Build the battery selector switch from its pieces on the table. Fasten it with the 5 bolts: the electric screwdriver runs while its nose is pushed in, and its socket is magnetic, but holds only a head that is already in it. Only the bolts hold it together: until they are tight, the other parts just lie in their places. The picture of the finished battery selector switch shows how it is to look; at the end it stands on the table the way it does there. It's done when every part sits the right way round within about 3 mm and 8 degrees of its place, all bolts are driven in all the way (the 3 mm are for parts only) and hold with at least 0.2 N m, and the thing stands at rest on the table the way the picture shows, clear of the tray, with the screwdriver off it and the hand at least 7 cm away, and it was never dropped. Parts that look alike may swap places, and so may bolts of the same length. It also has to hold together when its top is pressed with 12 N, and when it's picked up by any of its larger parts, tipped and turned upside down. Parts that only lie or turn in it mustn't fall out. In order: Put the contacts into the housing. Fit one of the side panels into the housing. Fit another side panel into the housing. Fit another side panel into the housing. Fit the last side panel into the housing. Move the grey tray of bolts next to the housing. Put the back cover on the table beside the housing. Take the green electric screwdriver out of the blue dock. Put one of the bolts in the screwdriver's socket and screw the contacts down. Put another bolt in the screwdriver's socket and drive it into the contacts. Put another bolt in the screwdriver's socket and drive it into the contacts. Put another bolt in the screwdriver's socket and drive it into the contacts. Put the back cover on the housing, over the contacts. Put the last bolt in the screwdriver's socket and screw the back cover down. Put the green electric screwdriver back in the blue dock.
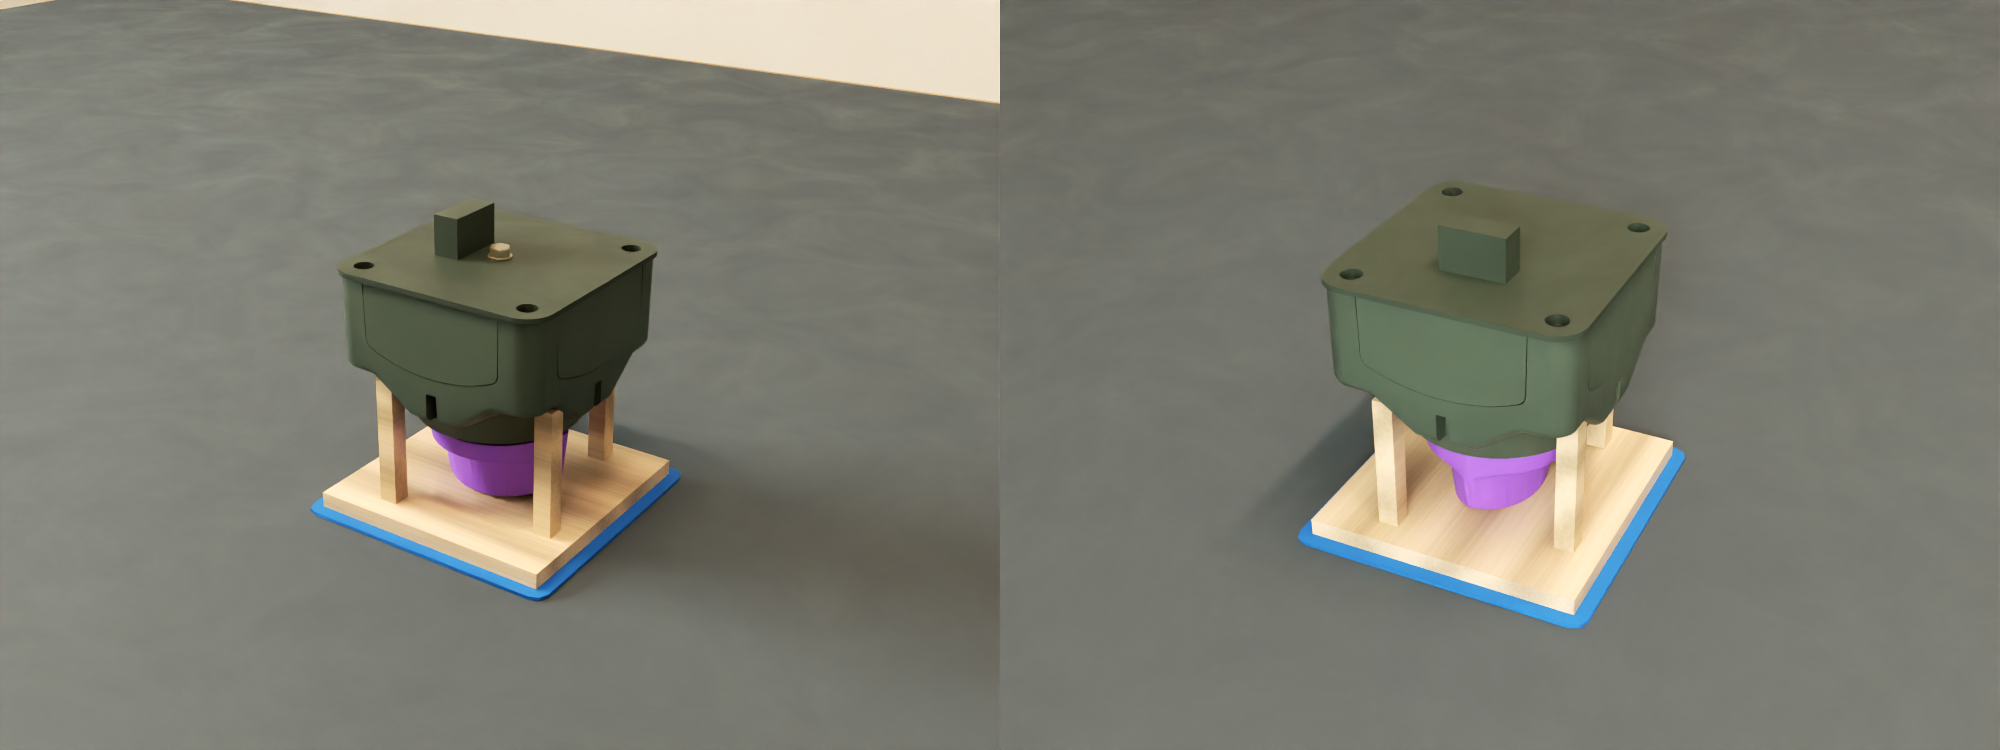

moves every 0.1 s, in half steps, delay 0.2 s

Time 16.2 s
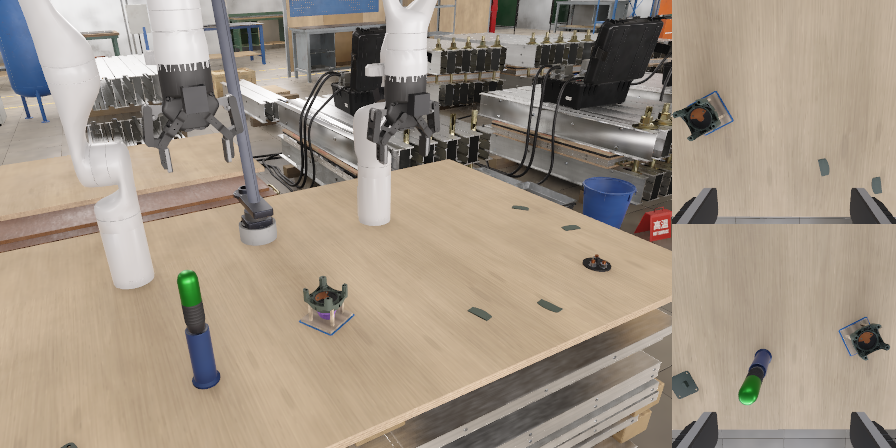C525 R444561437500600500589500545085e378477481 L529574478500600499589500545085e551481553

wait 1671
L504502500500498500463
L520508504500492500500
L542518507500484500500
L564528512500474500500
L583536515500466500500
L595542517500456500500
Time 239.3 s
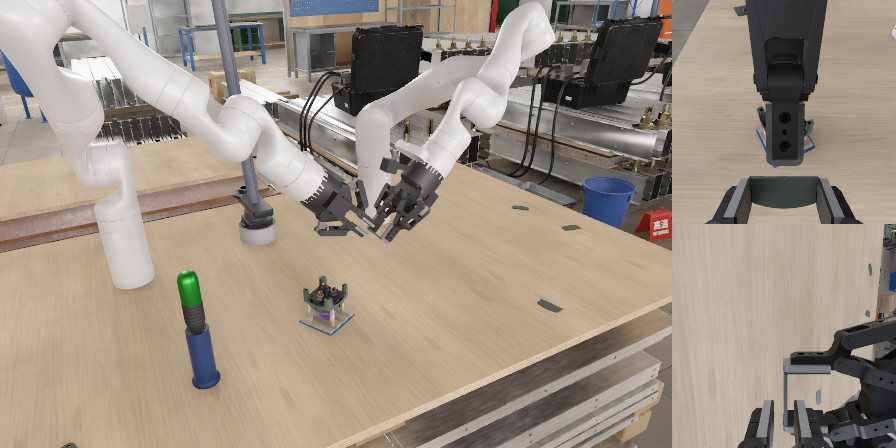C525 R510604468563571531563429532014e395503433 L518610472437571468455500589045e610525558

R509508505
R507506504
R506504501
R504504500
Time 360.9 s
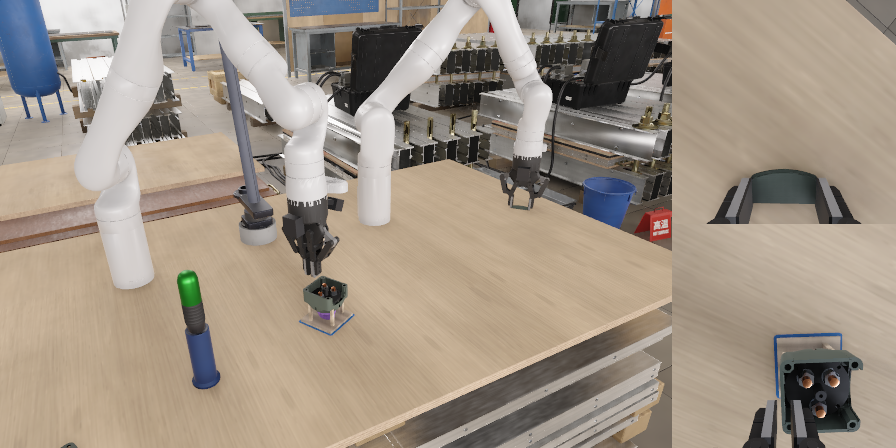C525 R484623463502600500578499437015e430492489 L630648588500600500590500457043e590501593

R518468501516554484500 L484464482499502502500
R520468504518556483500 L466458466497506505500
R518470501520560484500 L446456444495508509500
R518470501524560486500 L432462429493510512500
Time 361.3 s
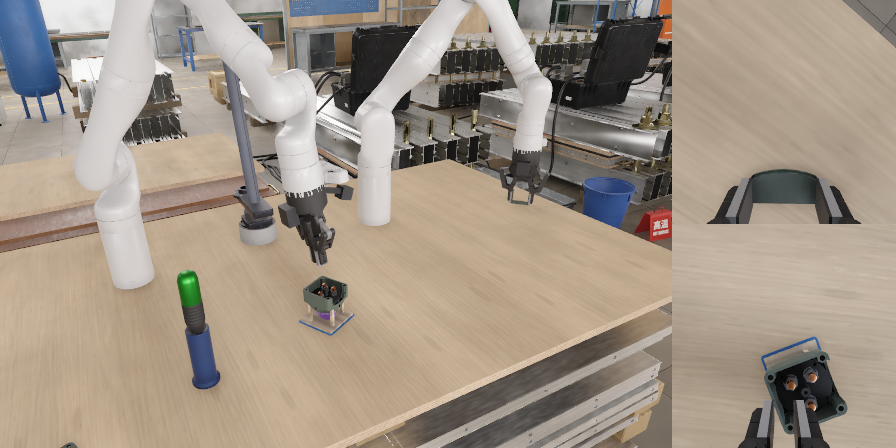C525 R488616463516598508546500411014e423487487 L627641584499600499590500455043e584496592

R521470500525558487500e480490496 L425466421493512512500
R521470500527556487500 L423470420493512512500
R520472504529554488500 L419472418491512513500
R518474501531556489500 L418472417490514515500e474484488
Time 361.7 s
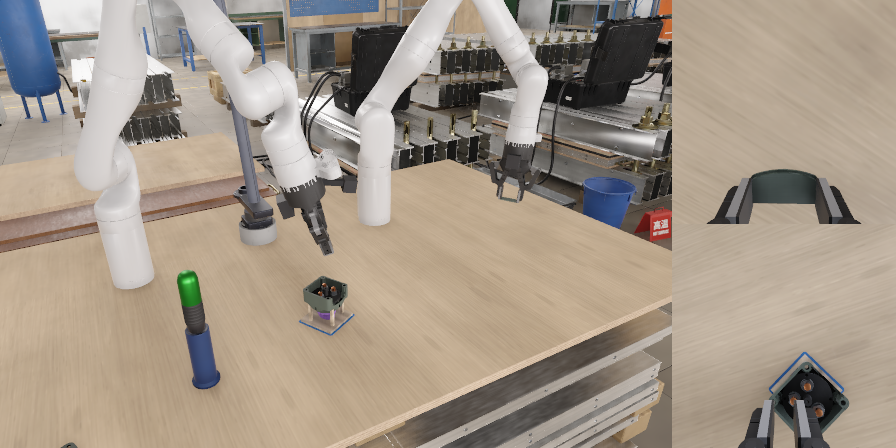C525 R492610463530594515505514401014e418485486 L612633568491599495585505448043e576490587

R521476502533554490500 L421472419490514515500
R525476504536552492500 L425476421489514517500
R527478505539550491500 L425478421487514516500
R528482506541550492500 L422482421487514516500e500500496
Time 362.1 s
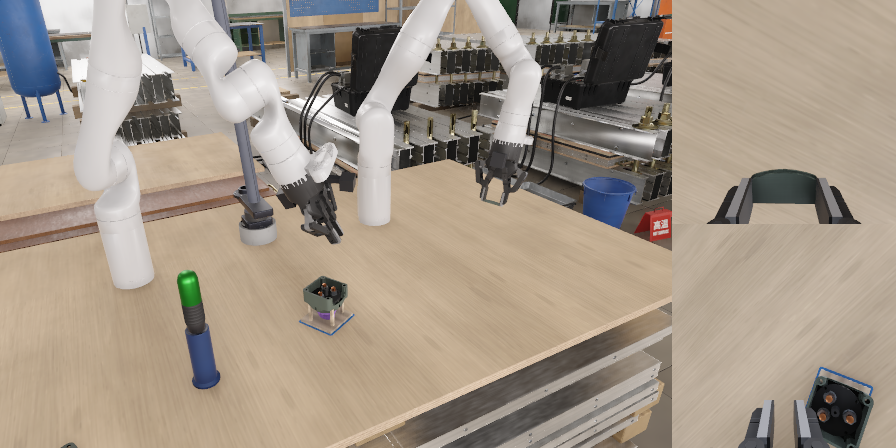C525 R496605464542588521473534410014e415484485 L597628553482598491580509441043e571487584

R532488508541550495500 L422482421487514516500
R535494510541546495500 L423482420484514516500
R533500511537538495500 L424480418484514516500
R527508508531530497500 L421482419484514516500
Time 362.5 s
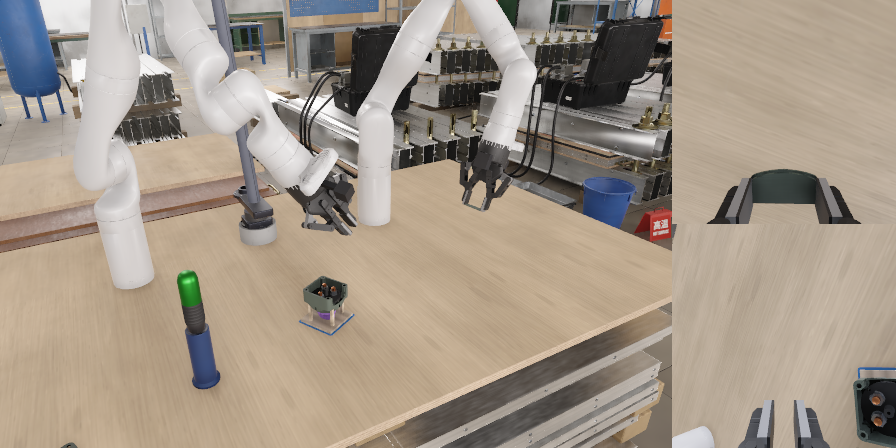C525 R503602466556578528444561444014e416485480 L579624534469594484571512431043e570486581

R522510510524522497500 L419482418483514514500e520510488
R514510508516514500500 L419484418483514514500
R509506505507508499500 L422482417483512514500
R507504504 L422480417483512514500
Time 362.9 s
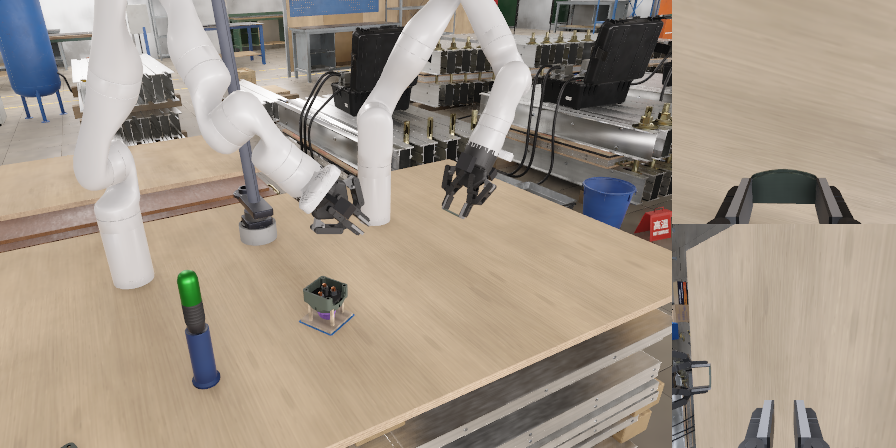C525 R508603467562572531437570465014e418487477 L564620519459589479563511423043e572487578

R504504505 L419480418483512514500e530518478
R503504504 L420482416483510511500
L422484417483510511500
R500504500 L422482417484510512500
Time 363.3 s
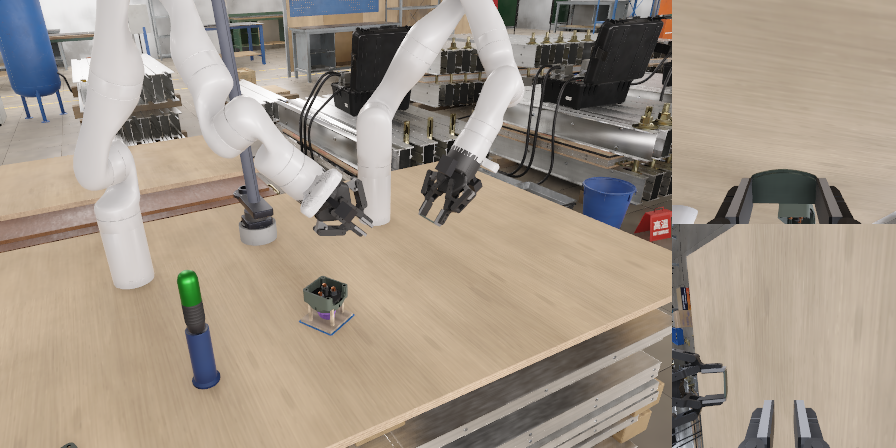C525 R509604468563571531437570468014e419488477 L547616502448582474555508417043e577490572

R500502500 L424482418485508510500e531526455
L428482423486506509500
L437484432487504507500
L449486443490504506500
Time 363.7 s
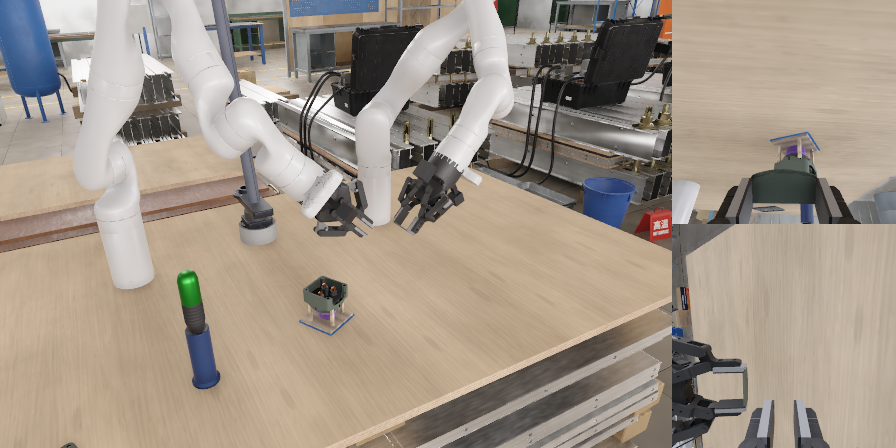C525 R509605468563571531437570468014e420488476 L528612483440574470547503412043e583496561

L464490458
L475492471496500503500
L484496482
L491498488
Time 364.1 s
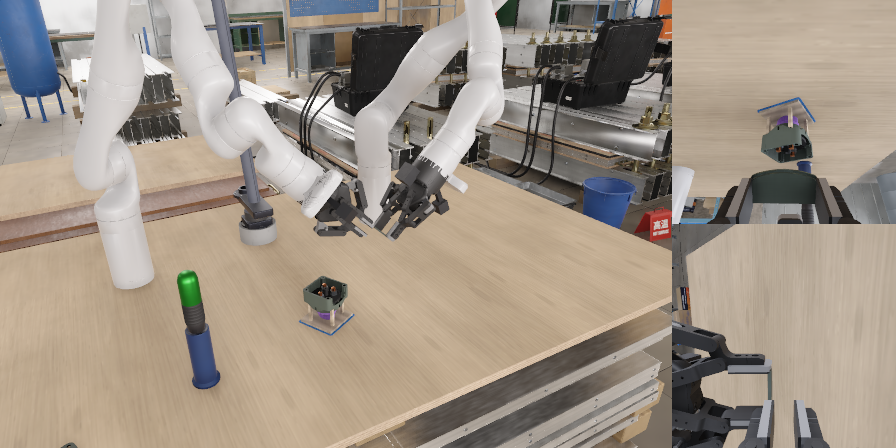C525 R509605468563571531437570468014e420488476 L520610475437571469545500411043e584498555

L495500493
L498500495
L499500497
L497500496
